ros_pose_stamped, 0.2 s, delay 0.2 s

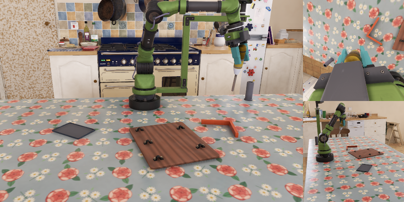R 256 393 282, 10 26 -96, 46 -87 -19, 41. Camera 1259 -83 433, -95 9 -31, 9 100 1
pose: {position: {x: 0.2556, y: 0.3934, z: 0.2818}, orientation: {x: -0.963, y: -0.230, z: -0.081, w: 0.118}}
gripper: {position: 0.0412}

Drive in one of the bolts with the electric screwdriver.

pose: {position: {x: 0.3067, y: 0.3037, z: 0.2803}, orientation: {x: -0.992, y: 0.074, z: -0.097, w: 0.021}}
gripper: {position: 0.0312}
